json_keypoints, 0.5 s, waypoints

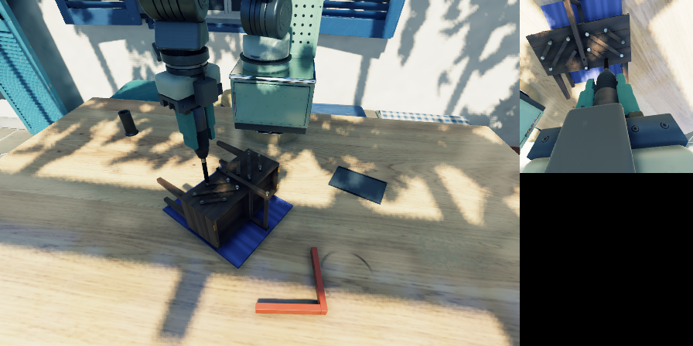R 443 -102 248, 0 0 -100, 87 -49 0, 32. Camera 816 61 502, -74 -9 -66, -14 99 1
{"arm": {"points": [442.9, -101.3, 367.7, 420.1, -89.0, 247.6, 465.8, -114.6, 247.7]}}

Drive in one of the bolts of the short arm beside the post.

{"arm": {"points": [443.7, -101.4, 369.4, 425.0, -91.6, 249.4, 461.9, -112.6, 249.4]}}
